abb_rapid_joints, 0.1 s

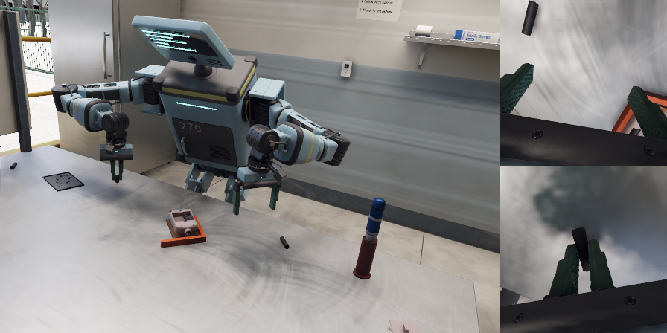R joints 110 56 -94 134 -103 85 41, 370 -218 44, 0 0 -100, 61 -79 0, 13. L joints 98 61 -60 104 82 -102 -96, 503 362 122, 0 0 -100, 71 -70 0, 110. Torso joints 355. Base. Camera 1428 613 603, -90 -27 -35, -32 94 10
T_ROB_R: MoveAbsJ [110.0,56.0,-93.6,133.9,-103.1,85.2,41.0], vmax, fine, tool0;
T_ROB_R: g_MoveTo 12.9;
T_ROB_L: MoveAbsJ [98.0,60.7,-59.6,103.6,81.6,-102.3,-95.6], vmax, fine, tool0;
T_ROB_L: g_MoveTo 110.0;
Set_torso [355.2];
Set_base [0.0,0.0,0.0];

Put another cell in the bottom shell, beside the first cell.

T_ROB_R: MoveAbsJ [114.6,54.5,-93.0,133.8,-97.9,86.1,36.9], vmax, fine, tool0;
T_ROB_R: g_MoveTo 0.1;
T_ROB_L: MoveAbsJ [98.3,60.7,-59.4,103.7,81.8,-102.7,-95.5], vmax, fine, tool0;
Set_torso [352.5];
